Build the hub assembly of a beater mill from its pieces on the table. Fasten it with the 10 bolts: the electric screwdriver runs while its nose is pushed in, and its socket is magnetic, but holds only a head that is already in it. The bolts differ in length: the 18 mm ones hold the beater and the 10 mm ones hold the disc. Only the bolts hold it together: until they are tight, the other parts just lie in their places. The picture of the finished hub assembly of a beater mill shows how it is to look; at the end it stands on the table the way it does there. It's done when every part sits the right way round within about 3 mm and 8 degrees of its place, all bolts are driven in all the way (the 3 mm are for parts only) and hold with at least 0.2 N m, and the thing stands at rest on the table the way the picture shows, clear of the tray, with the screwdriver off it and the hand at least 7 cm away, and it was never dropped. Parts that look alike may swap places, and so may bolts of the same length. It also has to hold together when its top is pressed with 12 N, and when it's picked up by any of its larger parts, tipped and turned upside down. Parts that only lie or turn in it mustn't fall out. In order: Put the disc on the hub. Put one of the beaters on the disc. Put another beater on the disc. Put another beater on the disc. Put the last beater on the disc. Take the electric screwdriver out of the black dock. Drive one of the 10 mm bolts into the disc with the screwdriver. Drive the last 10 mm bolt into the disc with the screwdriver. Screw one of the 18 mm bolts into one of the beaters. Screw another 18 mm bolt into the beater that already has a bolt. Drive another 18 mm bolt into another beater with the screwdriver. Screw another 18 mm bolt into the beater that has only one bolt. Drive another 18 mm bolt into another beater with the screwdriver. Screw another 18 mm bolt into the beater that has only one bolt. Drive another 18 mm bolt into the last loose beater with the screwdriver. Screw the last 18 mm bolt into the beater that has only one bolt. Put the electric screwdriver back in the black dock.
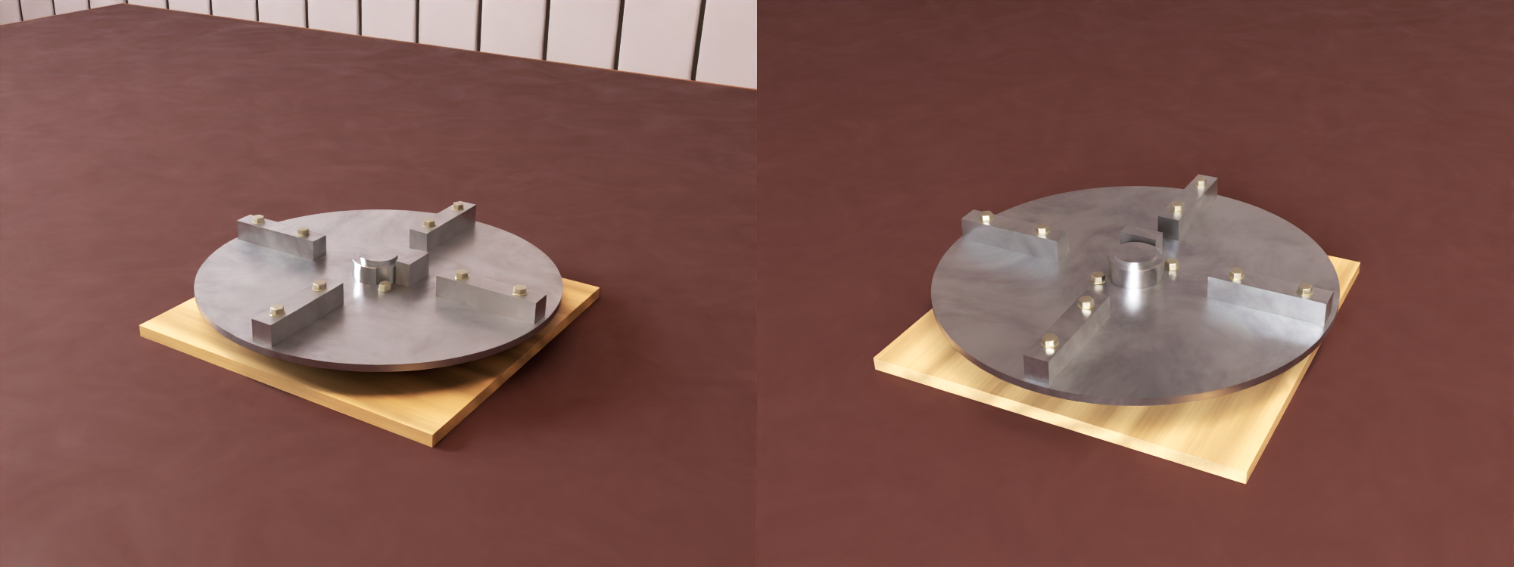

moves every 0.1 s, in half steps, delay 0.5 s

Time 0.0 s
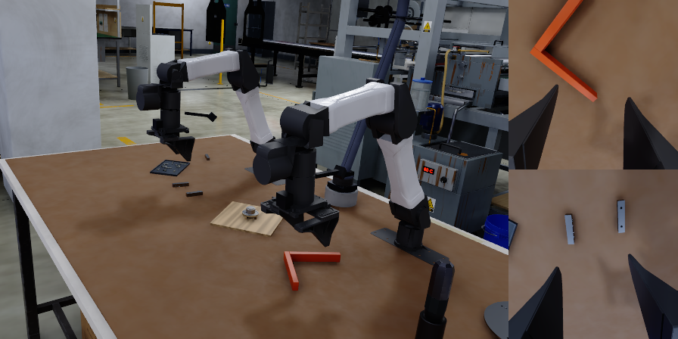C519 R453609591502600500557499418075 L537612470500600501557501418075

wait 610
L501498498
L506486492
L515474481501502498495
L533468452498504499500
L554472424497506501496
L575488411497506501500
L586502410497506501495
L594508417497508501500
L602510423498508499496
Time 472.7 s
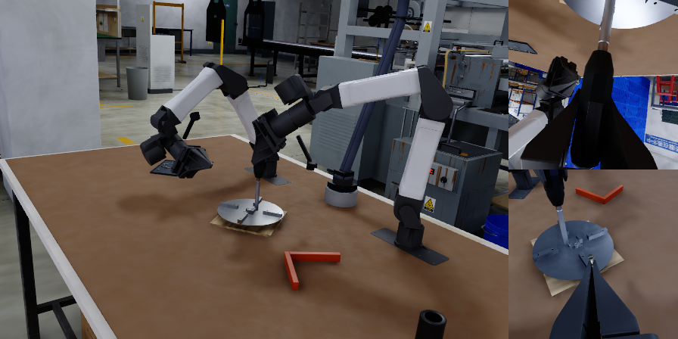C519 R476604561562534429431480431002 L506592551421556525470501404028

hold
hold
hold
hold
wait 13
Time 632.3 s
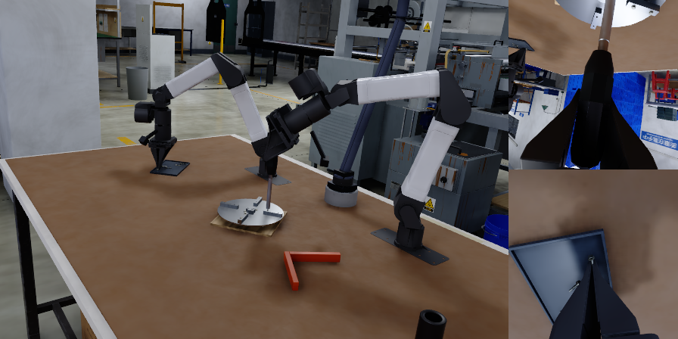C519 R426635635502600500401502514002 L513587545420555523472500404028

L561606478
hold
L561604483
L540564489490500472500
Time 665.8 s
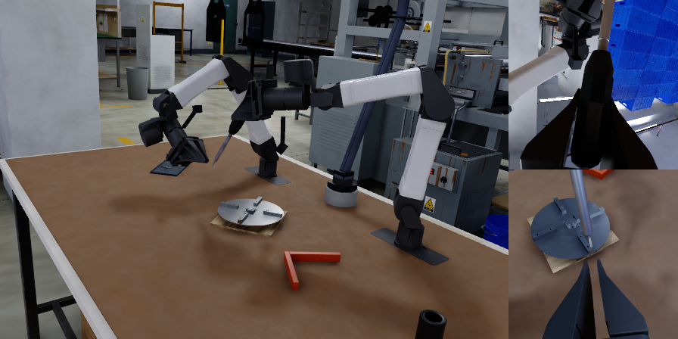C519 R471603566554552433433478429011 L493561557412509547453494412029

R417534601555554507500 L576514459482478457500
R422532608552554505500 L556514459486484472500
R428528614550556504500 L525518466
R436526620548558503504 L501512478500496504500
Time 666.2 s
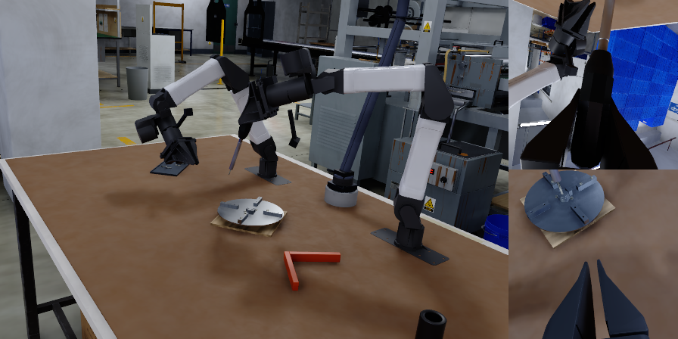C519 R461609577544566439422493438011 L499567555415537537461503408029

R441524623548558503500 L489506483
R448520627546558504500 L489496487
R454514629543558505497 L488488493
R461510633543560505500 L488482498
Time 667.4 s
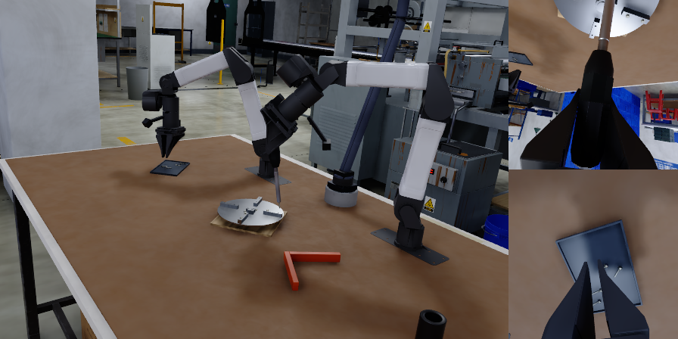C519 R432624636504600492407506535012 L513583545429568520474501403029

hold
hold
R506514506
hold
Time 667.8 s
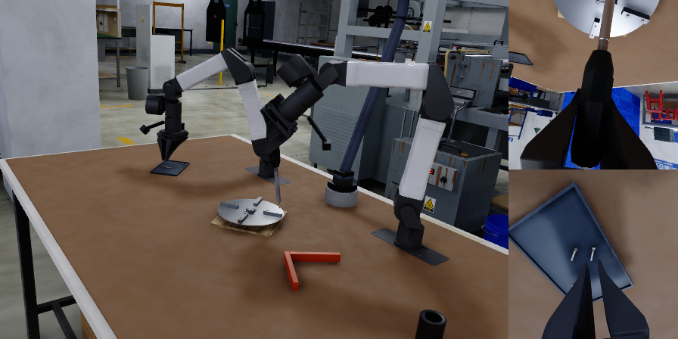C519 R430630645501600500411501546012 L513583545429568520474501403029

hold
hold
hold
hold
hold
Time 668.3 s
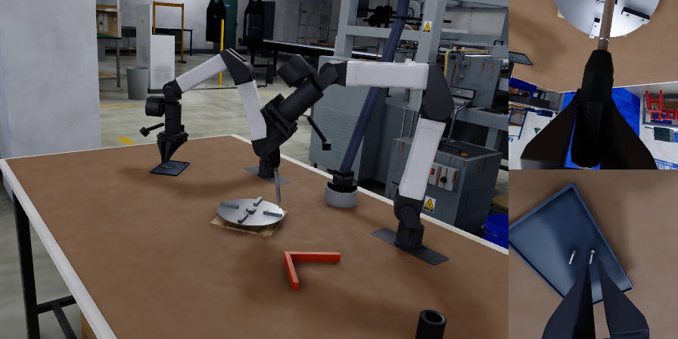C519 R430631645501600500411501546012 L513583545429568520474501403029

hold
hold
hold
hold
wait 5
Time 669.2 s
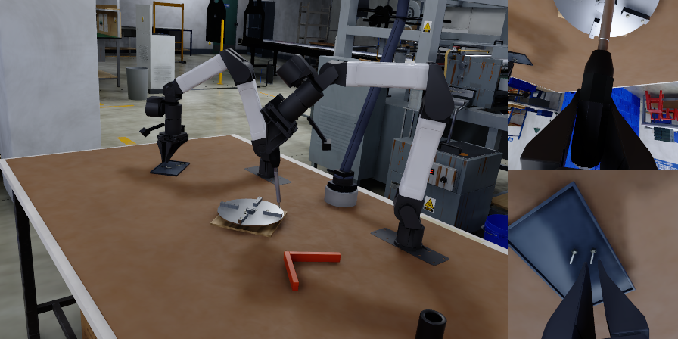C519 R430631645501600500411501546012 L513583545429568520474501403029

hold
hold
hold
hold
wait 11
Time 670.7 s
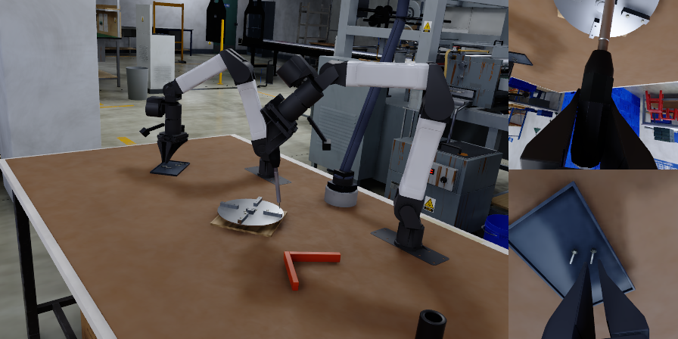C519 R430631645501600500411501546012 L514583545429568520474501403029

hold
hold
hold
hold
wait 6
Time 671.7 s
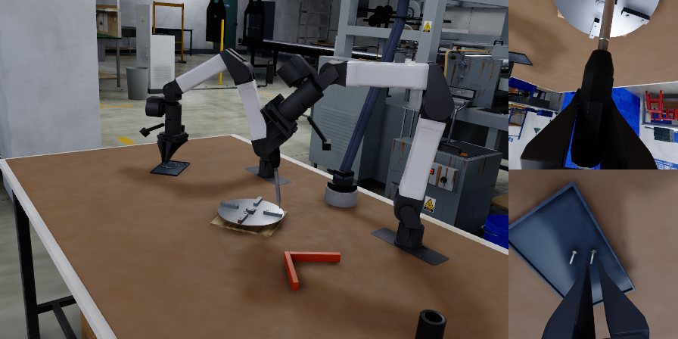C519 R430631645501600500411501546012 L514583545429568520474501403029

hold
hold
hold
hold
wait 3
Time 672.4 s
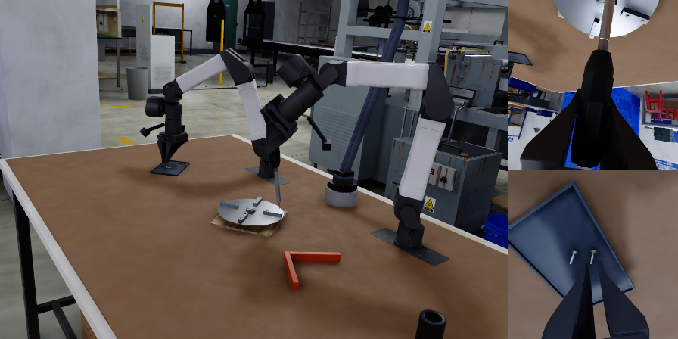C519 R430631645501600500411501546012 L514583545429568520474501403029

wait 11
R504514502 L488470498
R504522497 L485472494500500516500
R504528493499502497500 L484474492498498517500
R501530494 L486474492
R501526494499502497500 L488472493
R501522494
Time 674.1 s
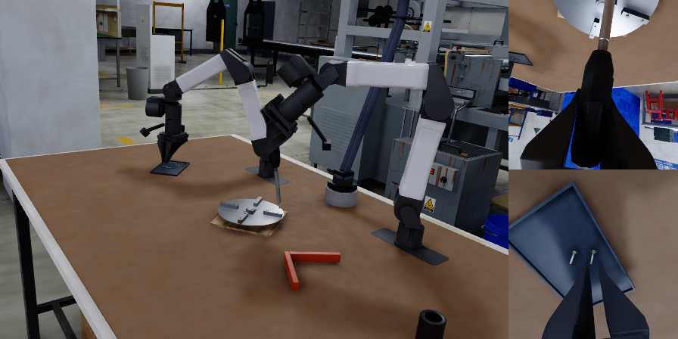C519 R430631645501600500411501546012 L514583545429568520474501403029

R502518492
hold
hold
hold
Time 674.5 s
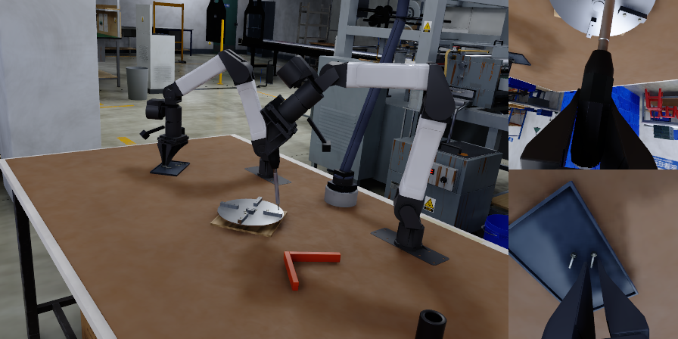C519 R430634644501600500412501547012 L513583544428567518474499403029

hold
hold
hold
hold
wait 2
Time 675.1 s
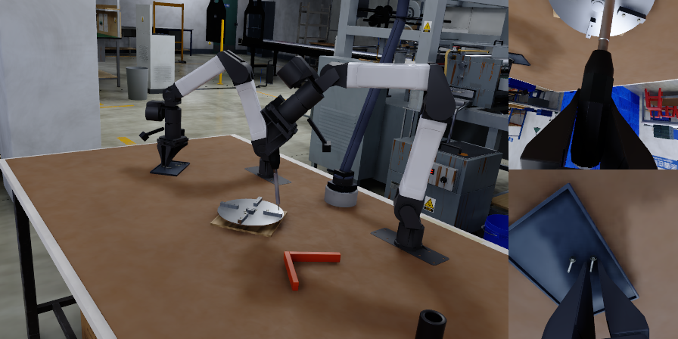C519 R430635644501600500412501548012 L513583544428567518474499403029

hold
hold
hold
hold
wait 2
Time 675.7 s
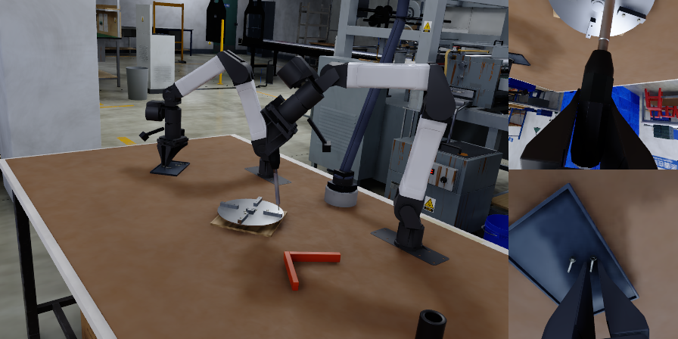C519 R430635644501600500412501548012 L513583544428567518474499403029

hold
hold
hold
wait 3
L486470497
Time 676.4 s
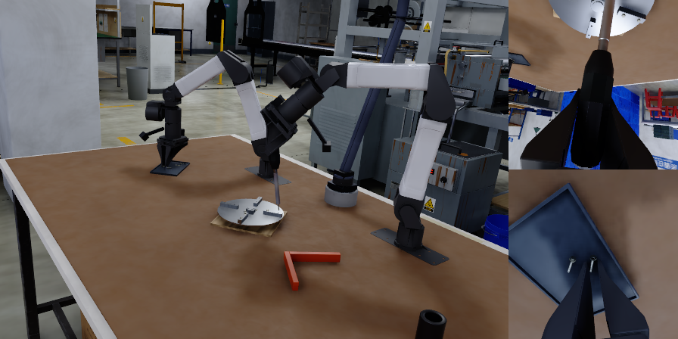C519 R430635644501600500412501548012 L513583544428567518474499403029

hold
hold
L488470498
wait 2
R504518493497500496489
L487476500
L487482502
L486484501502500513500
hold
L486476501
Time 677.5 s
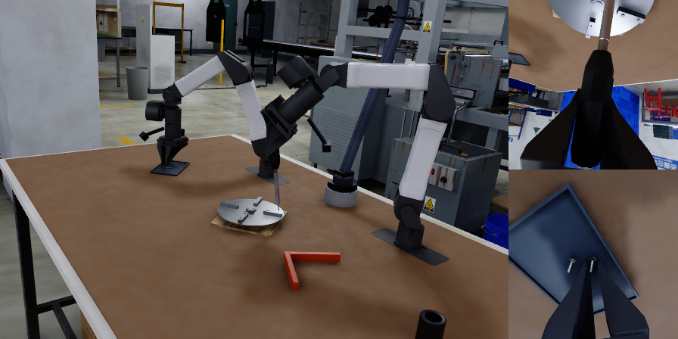C519 R430635644501600500412501548011 L513583543428567518475499403029

L486478501
L486480501
hold
L487480500
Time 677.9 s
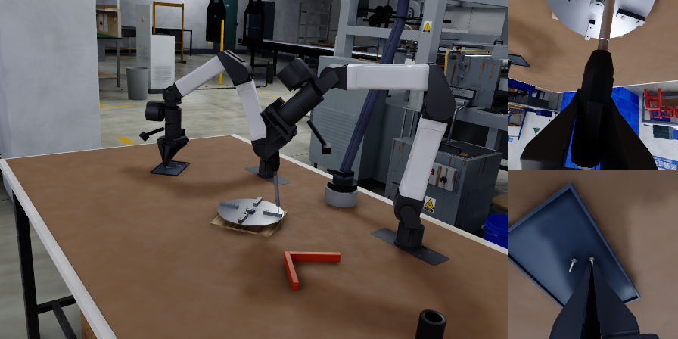C519 R430635644502600499412502548002 L513585543428567518475499403029

hold
L487482500
L487484500
hold
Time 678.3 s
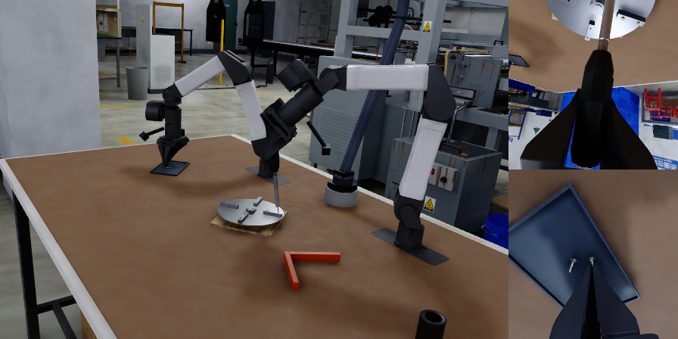C519 R430635644502600499412502548002 L513585544428567518475499403029

hold
hold
hold
hold
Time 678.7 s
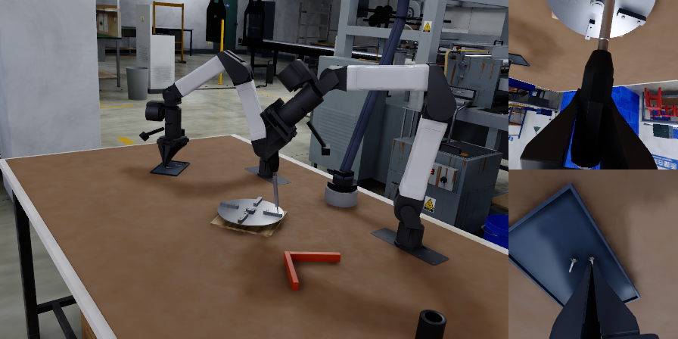C519 R430635644502600499412502548002 L513585544428567518475499403029

hold
hold
hold
hold
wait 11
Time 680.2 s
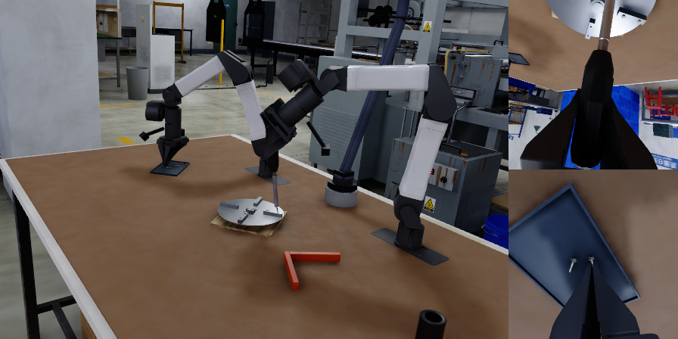C519 R430635644502600499412502548002 L513585544427566518475499403029

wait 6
L487476500
L482460500502502513500
L481450497
L484448496503500511500
L486460501504502509500
L490480510504504509500
L490490515502506508500
L489492512
hold
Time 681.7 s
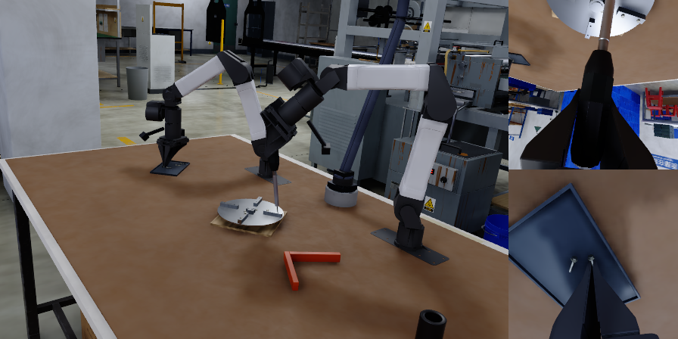C519 R430635644502600499412502548002 L513583543428567519474499403029

hold
hold
hold
hold
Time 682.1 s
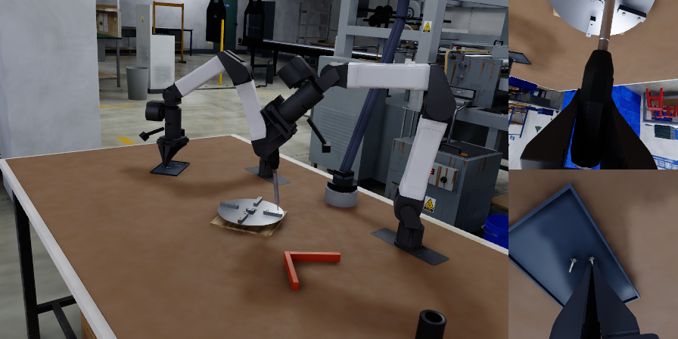C519 R430635644502600499412502548002 L513583544428567520473500404029

hold
hold
hold
hold
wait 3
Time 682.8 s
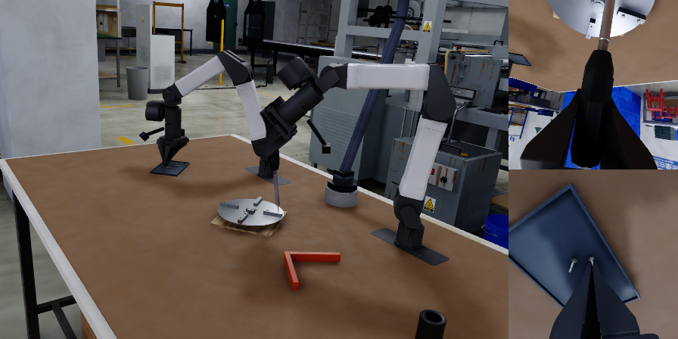C519 R430635644502600499412502548002 L513584544429567520473500404029

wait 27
L485484510
L484486512
L484488512
L484488512
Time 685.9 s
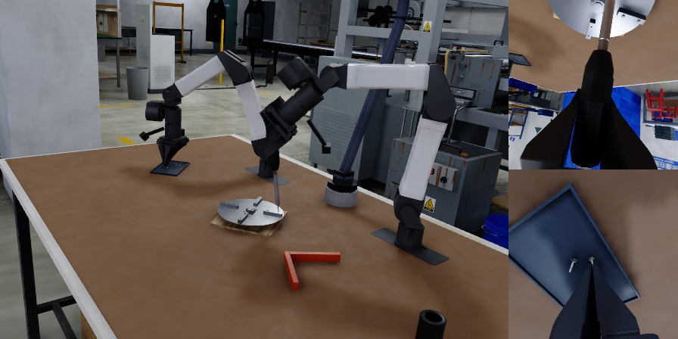C519 R430635644502600499412502548002 L513584544429567520473500404029

L485488510502502508500
L486488509
hold
L485488508
L486490509
hold
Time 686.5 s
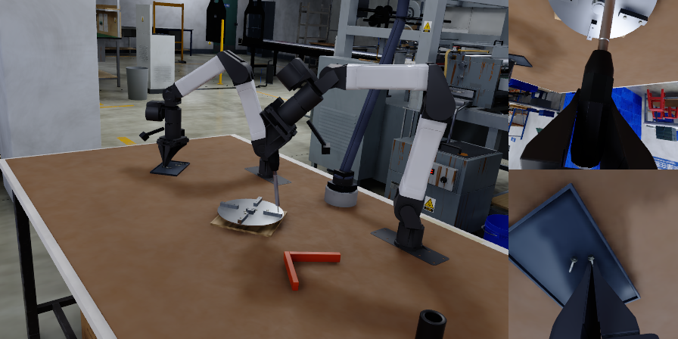C519 R430635644502600499412502548002 L513585545429567520472500404029

L486488509
L485486508
hold
hold
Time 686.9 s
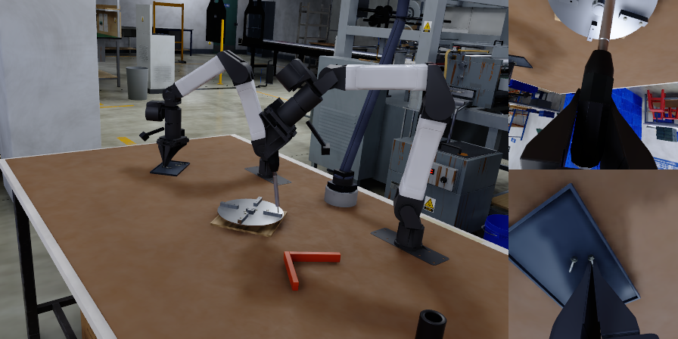C519 R430635644502600499412502548002 L513586545429568520472500404029

hold
hold
hold
hold
hold
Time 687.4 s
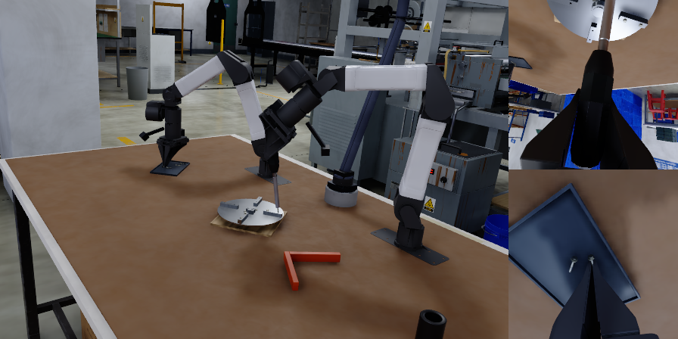C519 R430635644502600499412502548002 L513586545429568520472500404029

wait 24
L493482505504500514500
L505480498506498519500
L516476495506496526500
L522468496508498532500
L522468496508498532500
L517476498508498527500
L512482499507498522500
L506484501
L504488502504500514500
